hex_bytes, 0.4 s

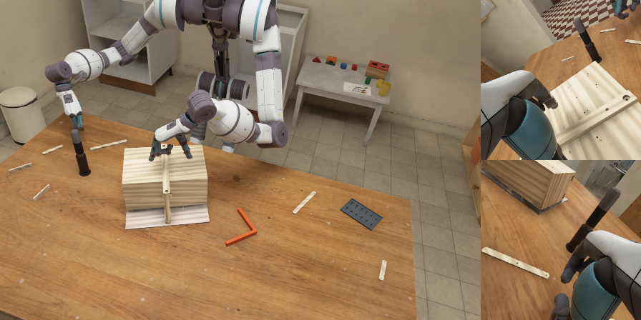R -633 1063 1383, 8 100 3, 38 0 -92, 8, tips 24 37 133, 26 79 135, 9 54 93. L -186 924 1059, 1 100 -5, 98 0 19, 83, tips 21 14 152, 22 -124 154, 8 -54 93. Base. Camera 1150, 6 65 75, 100 -8 0

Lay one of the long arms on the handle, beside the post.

886858868800800800EF18008008008008008008008008008008008008008008004C0800800800800800800800800800800800800
